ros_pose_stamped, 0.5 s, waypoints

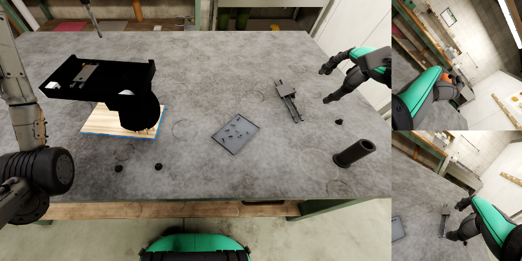R 488 -332 200, 33 5 -94, 93 -18 31, 66, tips 16 9 126, 23 90 126, 7 92 126, -10 41 59, -21 39 54. L 688 204 445, 50 -86 8, -86 -51 -7, 0, tips 37 -65 102, 20 -36 71, 6 -35 70, -9 -31 65, -22 -31 60. Base. Camera 165 -1 462, 59 -1 -81, -1 -100 0
right_pose: {position: {x: 0.4878, y: -0.3324, z: 0.2003}, orientation: {x: 0.754, y: 0.636, z: 0.141, w: 0.089}}
right_gripper: {position: 0.0663}
right_thumb: {thumb_x: 0.0155, thumb_y: 0.0093, thumb_z: 0.1263}
right_index: {index_x: 0.0233, index_y: 0.0897, index_z: 0.1262}
right_middle: {middle_x: 0.0066, middle_y: 0.0915, middle_z: 0.1256}
right_ring: {ring_x: -0.0100, ring_y: 0.0410, ring_z: 0.0589}
right_little: {little_x: -0.0211, little_y: 0.0393, little_z: 0.0539}
left_pose: {position: {x: 0.6882, y: 0.2037, z: 0.4450}, orientation: {x: 0.576, y: -0.356, z: 0.650, w: 0.346}}
left_gripper: {position: 0.0000}
left_thumb: {thumb_x: 0.0369, thumb_y: -0.0650, thumb_z: 0.1020}
left_index: {index_x: 0.0199, index_y: -0.0356, index_z: 0.0711}
left_middle: {middle_x: 0.0056, middle_y: -0.0348, middle_z: 0.0702}
left_ring: {ring_x: -0.0090, ring_y: -0.0309, ring_z: 0.0648}
left_little: {little_x: -0.0217, little_y: -0.0313, little_z: 0.0602}
base: {forward: 0.0000, left: 0.0000, turn_left: 0.000}

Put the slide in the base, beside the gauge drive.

right_pose: {position: {x: 0.5621, y: -0.3484, z: 0.1432}, orientation: {x: 0.915, y: 0.387, z: 0.082, w: 0.077}}
right_gripper: {position: 0.0786}
right_thumb: {thumb_x: 0.0152, thumb_y: 0.0002, thumb_z: 0.1245}
right_index: {index_x: 0.0233, index_y: 0.0936, index_z: 0.1258}
right_middle: {middle_x: 0.0067, middle_y: 0.0938, middle_z: 0.1252}
right_ring: {ring_x: -0.0099, ring_y: 0.0402, ring_z: 0.0657}
right_little: {little_x: -0.0212, little_y: 0.0390, little_z: 0.0598}
left_pose: {position: {x: 0.6888, y: 0.2036, z: 0.4450}, orientation: {x: 0.578, y: -0.357, z: 0.648, w: 0.345}}
left_thumb: {thumb_x: 0.0343, thumb_y: -0.0712, thumb_z: 0.0985}
left_index: {index_x: 0.0209, index_y: -0.0436, index_z: 0.0551}
left_middle: {middle_x: 0.0063, middle_y: -0.0448, middle_z: 0.0551}
left_ring: {ring_x: -0.0087, ring_y: -0.0419, ring_z: 0.0543}
left_little: {little_x: -0.0221, little_y: -0.0414, little_z: 0.0473}
base: {forward: 0.0000, left: -0.0002, turn_left: 0.000}
